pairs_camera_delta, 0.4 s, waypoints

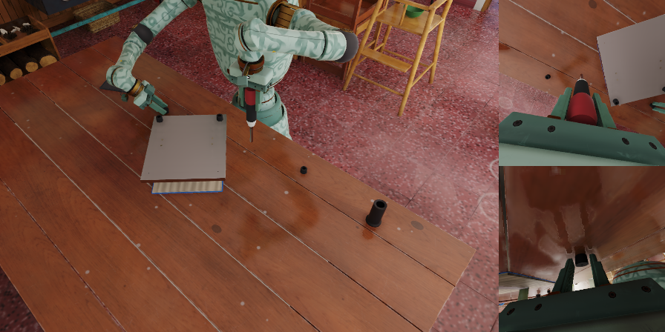R -352 -236 1502, 67 48 57, -4 -74 67, 29. L 5 -181 1065, 0 67 74, -88 -35 32, 37. Base. Camera 972, -1 -67 -74

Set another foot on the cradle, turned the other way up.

R: position x=+0 y=+0 z=+0 rotation rx=-0.2 ry=-0.1 rz=+0.3 grip=-6 | L: position x=+0 y=-1 z=+0 rotation rx=-0.3 ry=-0.4 rz=-0.3 grip=-37 | base forward=+0 left=+0 turn_left=+0.0
